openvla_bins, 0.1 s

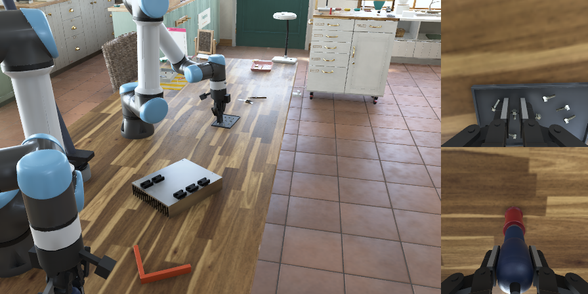R -276 284 745, -1 89 45, -22 43 -87, 34. L -3 -141 1923, 5 90 44, 39 -42 82, 11. Camera 781, 0 -89 -46

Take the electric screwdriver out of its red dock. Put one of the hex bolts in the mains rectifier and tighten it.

128 128 128 128 128 128 72 128 128 128 128 128 128 32
